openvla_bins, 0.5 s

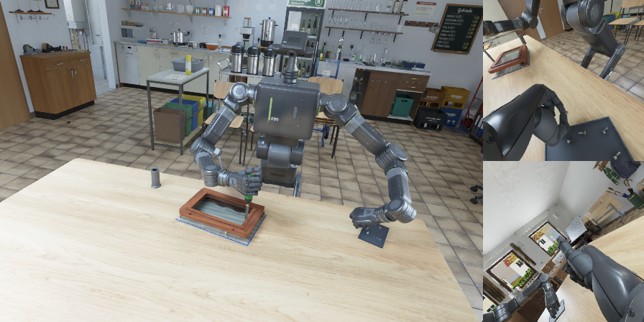R 91 62 1061, 99 -6 13, 14 28 -95, 0, tips 66 95 80, 22 43 72, 6 38 69, -11 36 68, -27 38 71. L 493 264 1214, 7 67 74, 89 29 -34, 0, tips 18 -40 106, 19 -53 108, 6 -45 63, -10 -43 56, -22 -42 51. Base. Camera 779, 7 -89 -45

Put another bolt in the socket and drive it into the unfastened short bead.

161 103 155 96 132 115 0 128 128 128 128 128 128 128 128 128 128 128 128 128 128 128 68 118 119 175 88 90 0 128 128 128 128 128 128 128 128 128 128 128 128 128 128 128 128 128 128
